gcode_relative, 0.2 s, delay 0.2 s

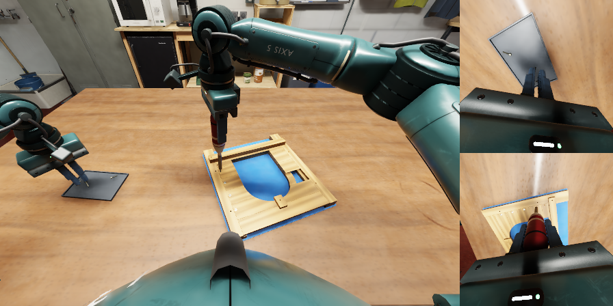R 450 27 171, 0 1 -100, 94 34 0, 34. L 404 419 47, 0 0 -100, -73 69 0, 8. Base. Head 0 44. Camera 112 0 428, 72 0 -69, 0 -100 0

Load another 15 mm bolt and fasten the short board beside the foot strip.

T1 G91 G1 X0.4 Y-0.1 Z-0.3 A0.0 B0.0 C0.0 S0.3
T2 G91 G1 X0.0 Y0.0 Z0.0 A0.0 B0.0 C0.0 S9.1
